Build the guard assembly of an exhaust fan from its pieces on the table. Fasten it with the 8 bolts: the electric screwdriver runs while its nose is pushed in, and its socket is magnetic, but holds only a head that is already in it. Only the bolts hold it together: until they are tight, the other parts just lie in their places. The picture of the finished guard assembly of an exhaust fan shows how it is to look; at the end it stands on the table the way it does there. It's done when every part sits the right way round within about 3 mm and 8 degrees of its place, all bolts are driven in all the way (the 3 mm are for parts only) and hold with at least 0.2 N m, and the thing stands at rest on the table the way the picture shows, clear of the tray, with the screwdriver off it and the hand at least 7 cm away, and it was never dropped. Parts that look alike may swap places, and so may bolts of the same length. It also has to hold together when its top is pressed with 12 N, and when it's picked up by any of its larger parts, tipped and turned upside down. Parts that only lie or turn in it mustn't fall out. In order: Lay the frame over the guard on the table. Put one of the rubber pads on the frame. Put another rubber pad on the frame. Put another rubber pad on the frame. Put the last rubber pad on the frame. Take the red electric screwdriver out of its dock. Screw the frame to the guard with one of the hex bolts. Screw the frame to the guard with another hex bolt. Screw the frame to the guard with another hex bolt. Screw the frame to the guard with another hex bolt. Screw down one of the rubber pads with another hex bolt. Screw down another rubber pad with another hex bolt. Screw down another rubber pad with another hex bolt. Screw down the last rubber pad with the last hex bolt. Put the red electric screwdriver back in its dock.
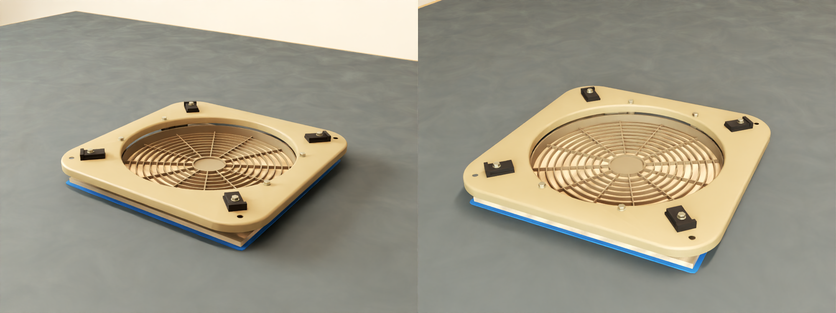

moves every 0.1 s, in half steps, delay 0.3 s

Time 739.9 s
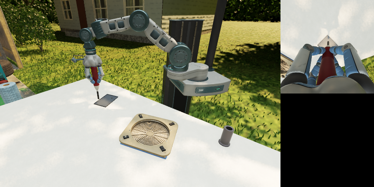C527 R428590461501600499542500591027t500479656i523500656m500525656r477500657e497508454

R520486488i462501474m503462474r538501475
R540474476i462501474m503462474r538501475
R561462462500498500500i462501474m503462474r538501475
R575458456500496500500i462501474m503462474r538501475
R587470451500490500500t501521488i462501474m503462473r538501474
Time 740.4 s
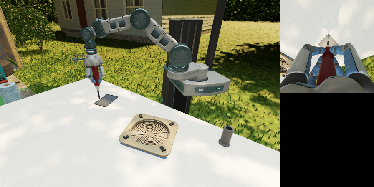C527 R431589459501600499542500591027t500479656i523500656m500525656r477500657e499507453

R591484449501486498500t501521488i462501474m503461473r538501474
R592494447501482498500t501521488i462501474m503461473r538501474
R591498449501482498500t501521488i462501474m503462473r538501474
R593498450501480498500t501521488i462501474m503462473r538501474
